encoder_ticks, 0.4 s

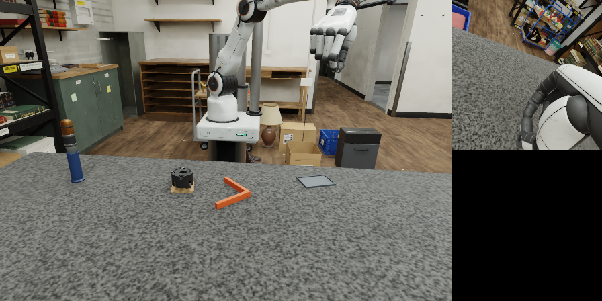R joints -51 22 67 -71 103 51, 560 397 389, 3 -2 -100, 86 -52 4, 0, tips 25 58 154, 27 75 156, 10 62 95, -15 60 84, -30 58 76. Torso joints 457. Base. Camera 1462 178 487, -93 -10 -36, -11 99 1
1470,2301,2806,1239,3225,2628,0,25,58,154,27,75,156,10,62,95,-15,60,84,-30,58,76,457,0,0,2048

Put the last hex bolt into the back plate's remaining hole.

1512,2312,2832,1229,3283,2699,0,25,60,154,27,72,154,10,62,95,-14,59,84,-30,58,76,457,0,0,2048
